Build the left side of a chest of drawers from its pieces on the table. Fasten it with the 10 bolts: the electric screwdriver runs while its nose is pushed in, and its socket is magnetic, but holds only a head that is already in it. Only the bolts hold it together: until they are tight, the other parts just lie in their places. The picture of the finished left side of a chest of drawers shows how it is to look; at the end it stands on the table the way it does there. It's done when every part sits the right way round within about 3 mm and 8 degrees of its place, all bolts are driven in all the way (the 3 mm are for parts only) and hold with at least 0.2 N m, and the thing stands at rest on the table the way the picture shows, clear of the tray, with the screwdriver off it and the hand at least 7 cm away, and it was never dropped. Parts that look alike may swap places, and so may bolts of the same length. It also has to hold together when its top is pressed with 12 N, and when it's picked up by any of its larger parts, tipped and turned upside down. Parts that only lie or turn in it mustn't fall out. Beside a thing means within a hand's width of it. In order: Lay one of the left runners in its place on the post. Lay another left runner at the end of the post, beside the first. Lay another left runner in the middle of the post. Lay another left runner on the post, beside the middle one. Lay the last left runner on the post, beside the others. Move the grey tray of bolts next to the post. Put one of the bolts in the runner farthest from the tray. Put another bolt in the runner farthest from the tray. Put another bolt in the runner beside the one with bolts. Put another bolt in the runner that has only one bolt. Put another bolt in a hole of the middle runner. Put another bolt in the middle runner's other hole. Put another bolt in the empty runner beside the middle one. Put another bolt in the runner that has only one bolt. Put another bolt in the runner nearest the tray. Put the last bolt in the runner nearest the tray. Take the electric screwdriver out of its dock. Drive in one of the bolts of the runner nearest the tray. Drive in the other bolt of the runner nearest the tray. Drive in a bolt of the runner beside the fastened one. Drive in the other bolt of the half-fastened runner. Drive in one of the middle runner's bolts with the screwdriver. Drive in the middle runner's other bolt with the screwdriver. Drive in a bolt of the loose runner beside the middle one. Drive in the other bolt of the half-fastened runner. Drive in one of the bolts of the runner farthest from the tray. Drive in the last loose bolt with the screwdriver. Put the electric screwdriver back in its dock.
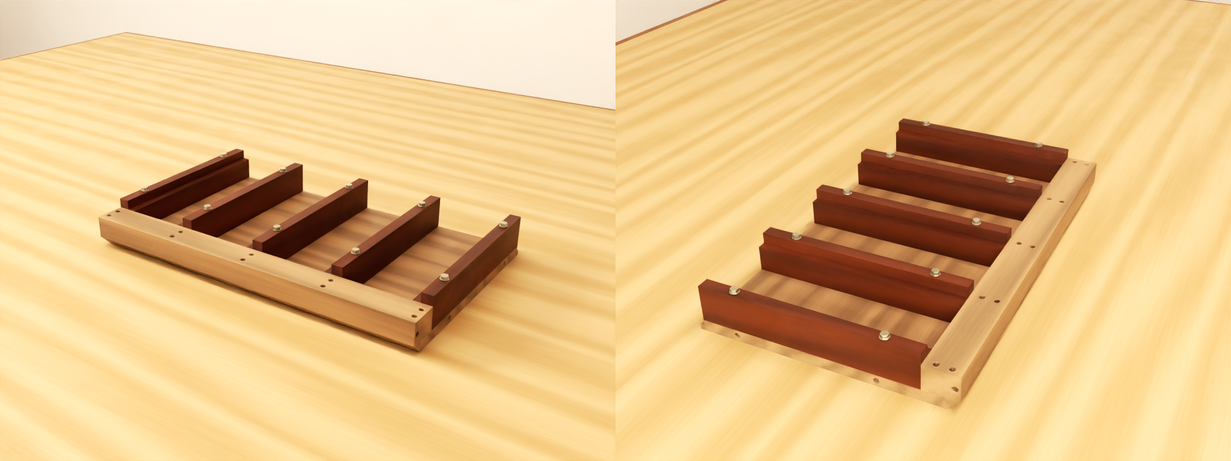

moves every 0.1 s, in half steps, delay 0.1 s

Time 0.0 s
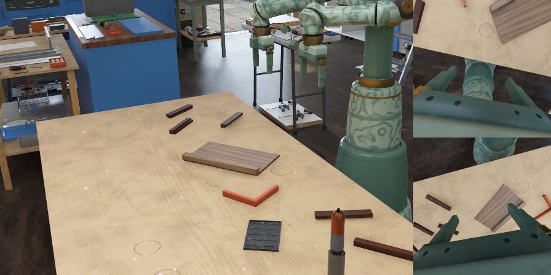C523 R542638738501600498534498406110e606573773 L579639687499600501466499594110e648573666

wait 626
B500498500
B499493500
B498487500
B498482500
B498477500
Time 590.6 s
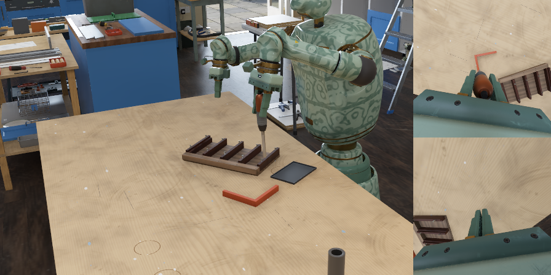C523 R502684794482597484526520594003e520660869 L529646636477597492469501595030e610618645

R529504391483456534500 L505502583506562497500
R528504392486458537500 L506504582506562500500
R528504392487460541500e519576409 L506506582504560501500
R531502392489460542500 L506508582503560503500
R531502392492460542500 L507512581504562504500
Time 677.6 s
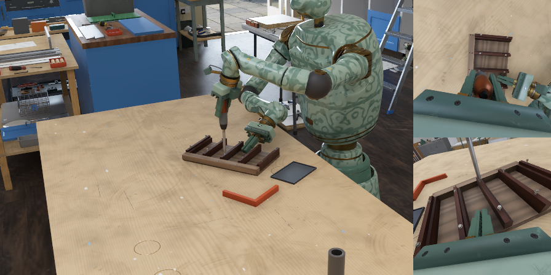C523 R521711716436545438430500572003e532687817 L499668700477595522565498576030e578631658

L500508500
L501510499
L501510501
L501512501
hold
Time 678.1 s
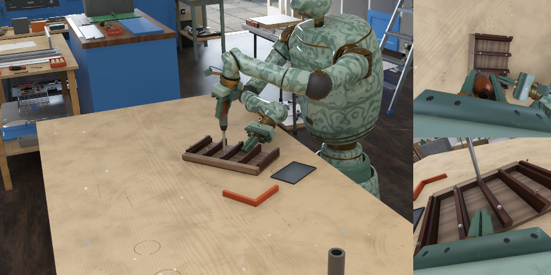C523 R521711716436545438430500572003e532687817 L500669700476595522565499576030e578632658

L501510501
hold
L500510500
L500510500
hold
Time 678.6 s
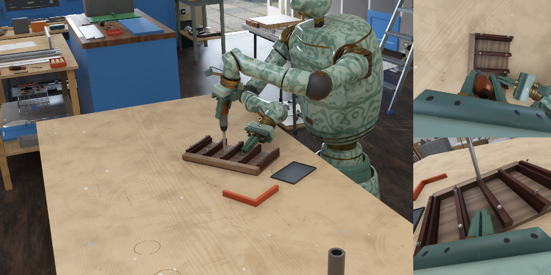C523 R521711716436545438430500572003e532687817 L500669700476595522565499576030e579632658

hold
L501510501
hold
hold
L500510500
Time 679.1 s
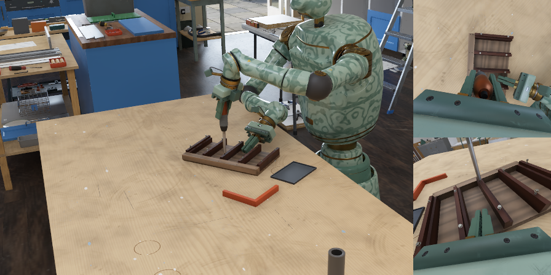C523 R521711716436545438430500572003e532687817 L500669700476595521565499576030e579632658

hold
hold
hold
hold
L500510500
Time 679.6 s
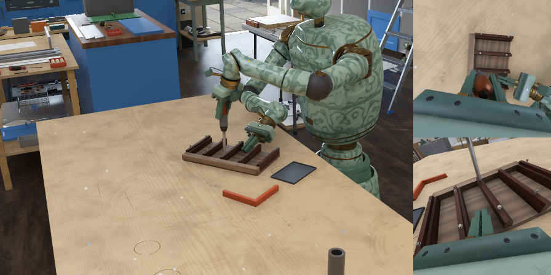C523 R521711716436545438430500572003e532687817 L500670700476595522565499576030e579632658

hold
hold
hold
hold
L500510500
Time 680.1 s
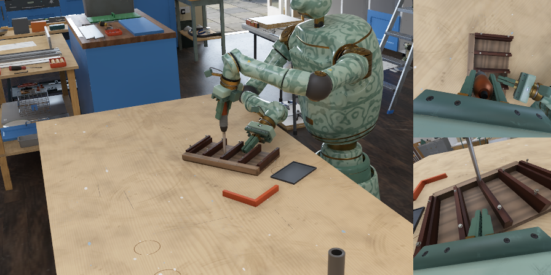C523 R521711716436545438430500572003e532687817 L500670700476595522565499576030e579632658

hold
hold
L501510501
hold
hold
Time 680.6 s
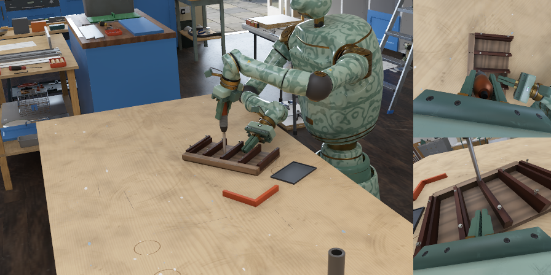C523 R521711716436545438430500572003e532687817 L500670700476595522565499576030e579632658

L499510501
hold
L500510500
hold
hold
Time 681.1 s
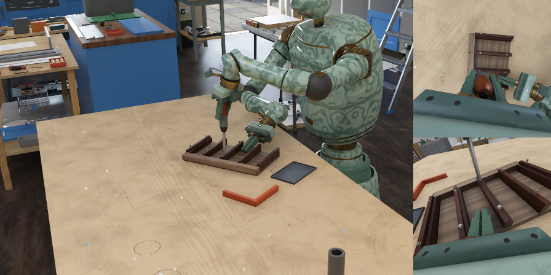C523 R521711716436545438430500572003e532687817 L500670700476595522565499576030e579633658

hold
hold
L500510500
hold
hold
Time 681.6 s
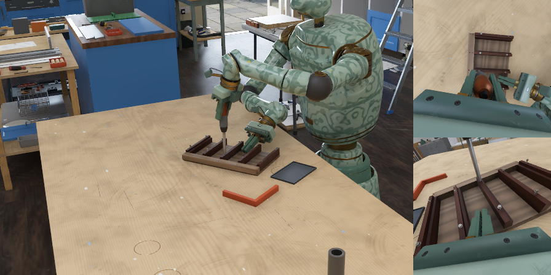C523 R521711716436545438430500572003e532687817 L500670700476595522565499576030e579633658

hold
hold
L500510500
hold
hold
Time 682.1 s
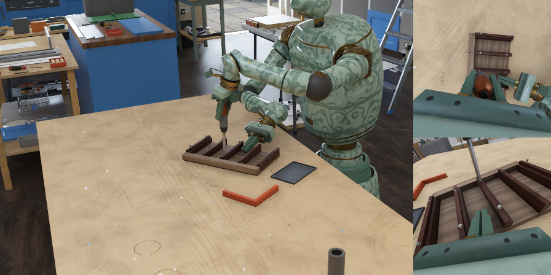C523 R521711716436545438430500572003e532687817 L500670700476595522565499576030e579633658

hold
hold
hold
L500510500
hold
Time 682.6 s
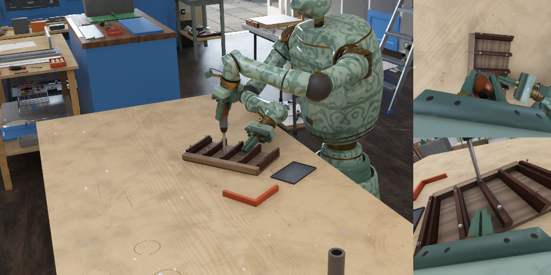C523 R521711716436545438430500572003e532687817 L500670700476595522565499576030e579633658

L500510500
hold
hold
L500510500
hold
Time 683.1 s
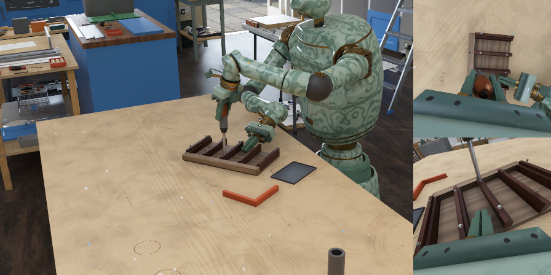C523 R521711716436545438430500572003e532687817 L500671700476595522565499576030e579633658

hold
hold
hold
L500510500
hold
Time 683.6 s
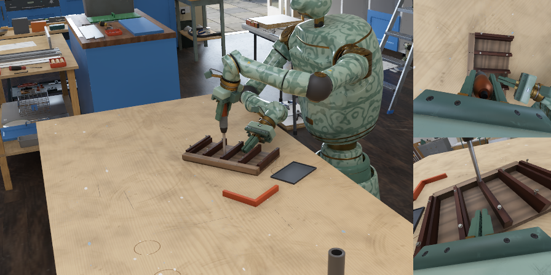C523 R521711716436545438430500572003e532687817 L499671700476595522565499576030e579633658

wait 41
L500506500
L500494500
L500482503
L504472510
L516462524
L530470547
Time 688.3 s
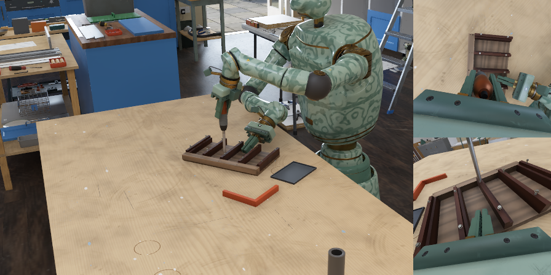C523 R521711716436545438430500572003e532687817 L500666701477595522565498576030e578630658

L540482565
L546490576499500499500
L546494576
L538498564
L527504547
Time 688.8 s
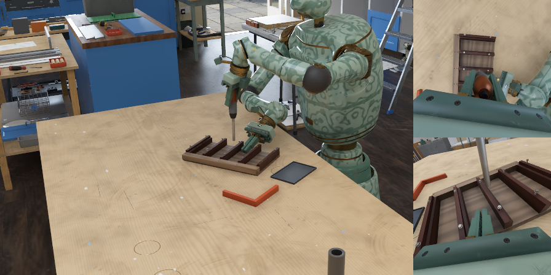C523 R521711716436545438430500572003e532687817 L511663719477595521565499576030e577625659

L514508525
L506508511
hold
hold
L500498500
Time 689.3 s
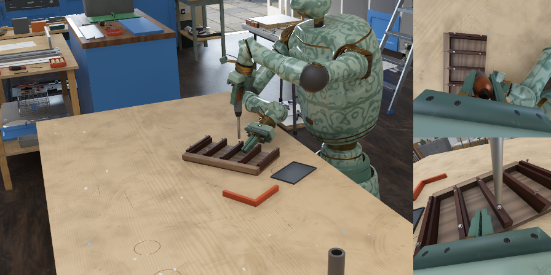C523 R521711716436545438430500572003e532687817 L514665724477595521565499576030e576626660

hold
hold
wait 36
L501502501
L501506501
L501506501
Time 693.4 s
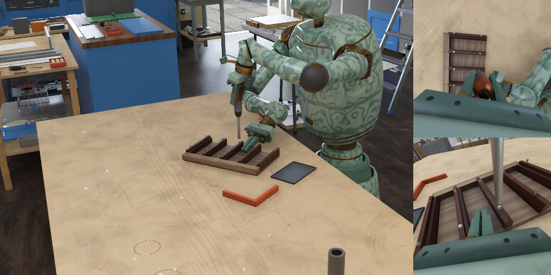C523 R521711716436545438430500572003e532687817 L514666724477595521565499576030e576626660

L500506500
L500508500
L500508500
hold
hold
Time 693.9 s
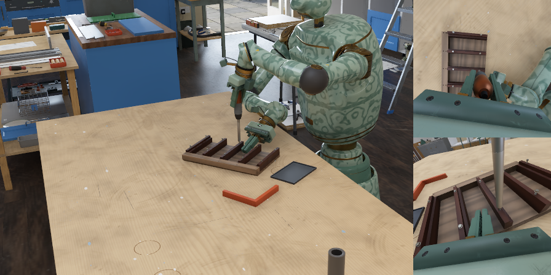C523 R521711716436545438430500572003e532687817 L514668724477595521565499576030e576628660

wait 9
L501502501
L501506501
L500508500
L500510500
L500512500
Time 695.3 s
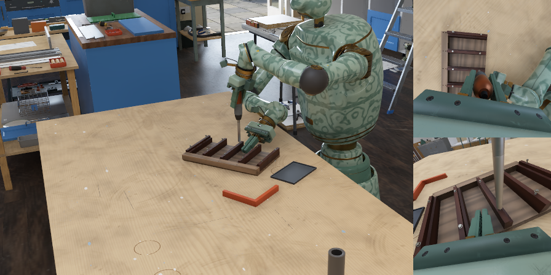C523 R521711716436545438430500572003e532687817 L514669724477595521565499576030e576628660

L500510500
L500510500
L500510500
hold
hold
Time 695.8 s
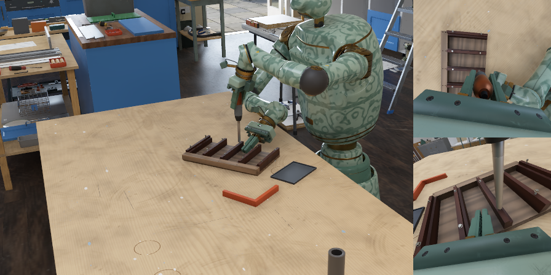C523 R521711716436545438430500572003e532687817 L514669724477595521565499576030e576628660

hold
hold
L500510500
hold
hold
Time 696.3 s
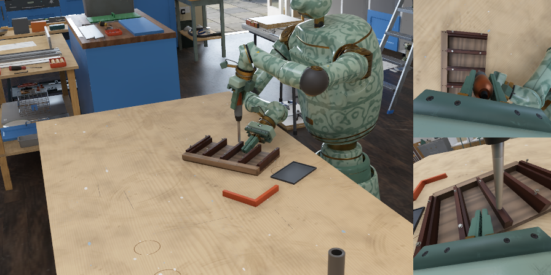C523 R521711716436545438430500572003e532687817 L514669724477595521565499576030e576629660

hold
L500510500
hold
hold
hold
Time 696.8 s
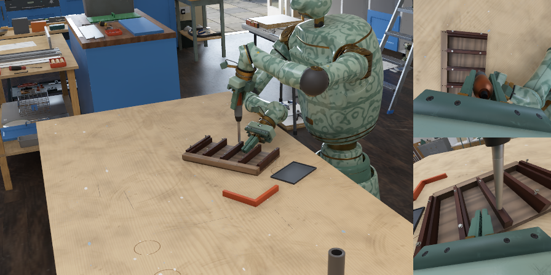C523 R521711716436545438430500572003e532687817 L514670724477595521565499576030e576629660

hold
hold
hold
L500510500
hold
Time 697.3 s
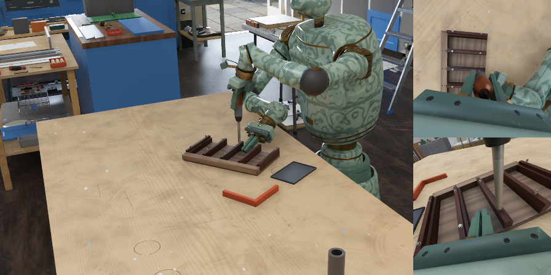C523 R521711716436545438430500572003e532687817 L514670724477595521565499576030e576629660

L499510501
hold
L500510500
hold
hold
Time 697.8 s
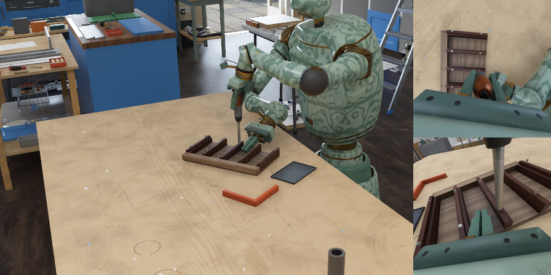C523 R521711716436545438430500572003e532687817 L514670724477595521565499576030e576629660

hold
hold
hold
L500510500
hold
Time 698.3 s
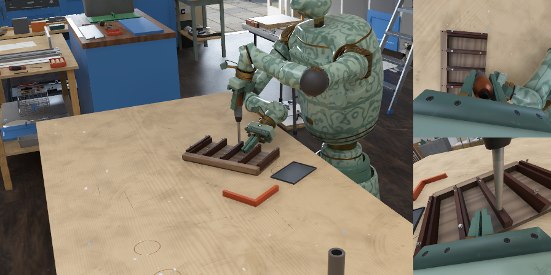C523 R521711716436545438430500572003e532687817 L514670724477595521565499576030e576629660

hold
hold
hold
L500510500
hold
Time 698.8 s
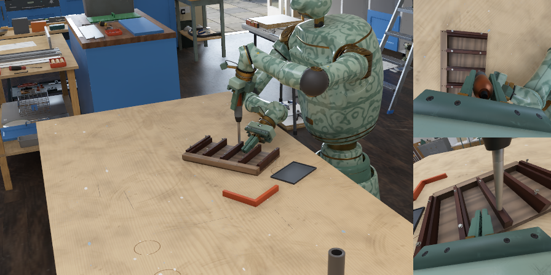C523 R521711716436545438430500572003e532687817 L514670724477595521565499576030e576629660

hold
hold
hold
hold
hold
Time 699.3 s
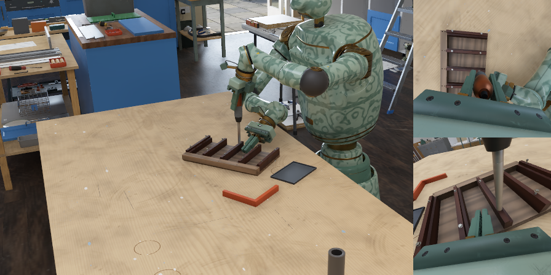C523 R521711716436545438430500572003e532687817 L514670724477595521565499576030e576629660

L500510500
hold
hold
hold
hold
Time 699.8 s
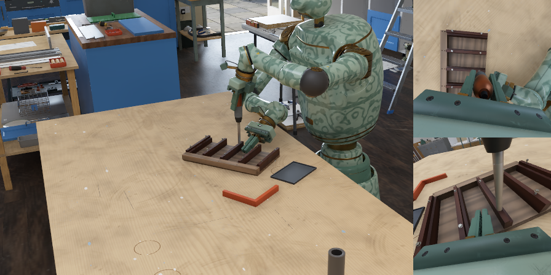C523 R521711716436545438430500572003e532687817 L514671724477595521565499576030e576629660

hold
hold
hold
hold
L500510500
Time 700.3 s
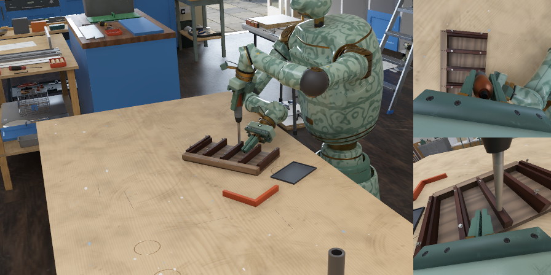C523 R521711716436545438430500572003e532687817 L514671724477595521565499576030e576629660

hold
hold
hold
hold
hold
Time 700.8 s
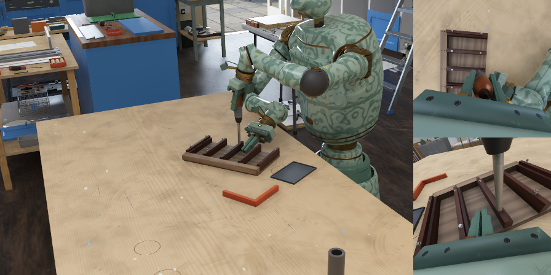C523 R521711716436545438430500572003e532687817 L514671724477595521564499577030e576629660

hold
L499510501
hold
hold
L500510500
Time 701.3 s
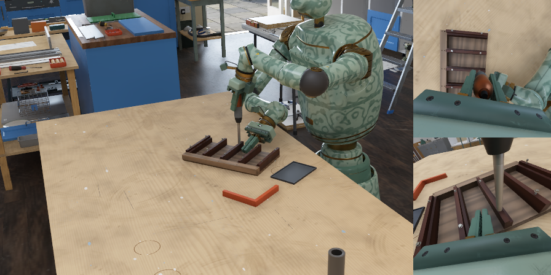C523 R521711716436545438430500572003e532687817 L514671724477595521565499576030e576629660

hold
hold
hold
hold
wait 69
L500506500
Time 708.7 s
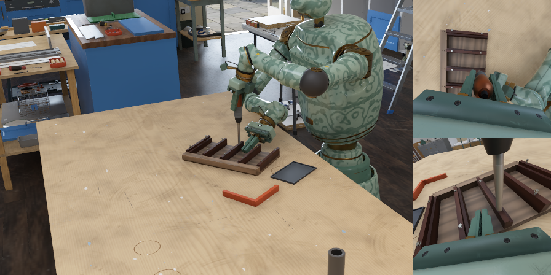C523 R521711716436545438430500572003e532687817 L514671724477595521565499576030e576630660

L500494500
L497480503
L490470507
L475460517
L452470528
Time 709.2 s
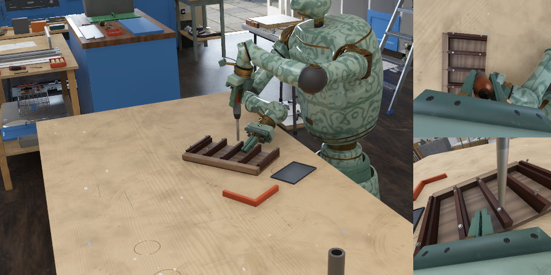C523 R521711716436545438430500572003e532688817 L511665726477595521565499576030e574626662

L436482536
L439494536
L455502528
L473508516
L487508507
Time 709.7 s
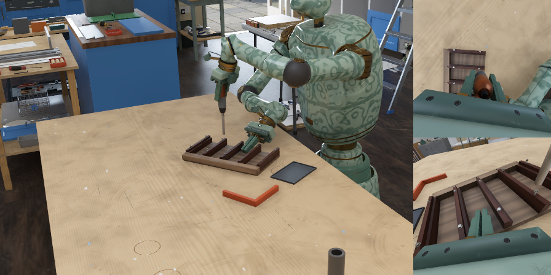C523 R521711716436545438430500572003e532687816 L498664734477595521565499576030e564625673

hold
hold
hold
hold
hold
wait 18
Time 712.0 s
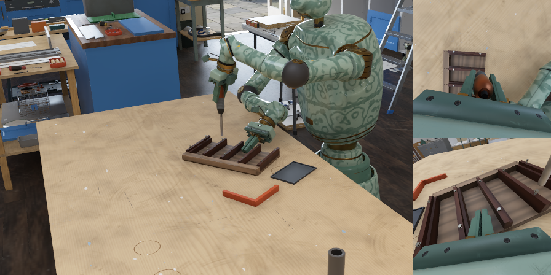C523 R521711716436545438430500572003e532687817 L498665734477595521565499576030e563625673

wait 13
L500500500
L501504499
L501506499
L501506499
L501508499
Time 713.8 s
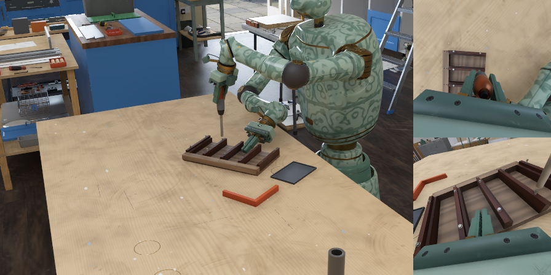C523 R521711716436545438430500572003e532687817 L498666734477595521565499576030e564626673

L503508500
L501504501
L500500500
hold
hold
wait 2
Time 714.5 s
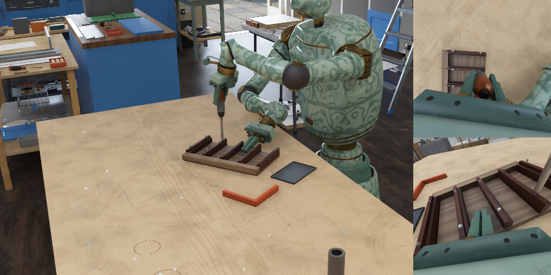C523 R521711716436545438430500572003e532687817 L498668734477595521565499576030e564627673

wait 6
L500502500
L500508500
L501510501
L500514500
L500514500
L499514499
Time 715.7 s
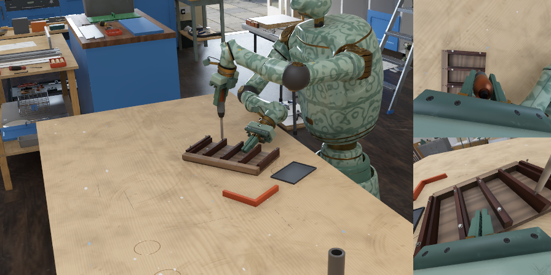C523 R521711716436545438430500572003e532687817 L498669734477595521565499576030e564628673

hold
L499512496
hold
hold
hold
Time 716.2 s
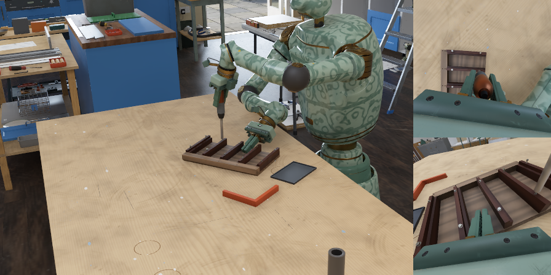C523 R521711716436545438430500572003e532687817 L498669734477595521565499576030e564629673

hold
hold
hold
hold
L500510497
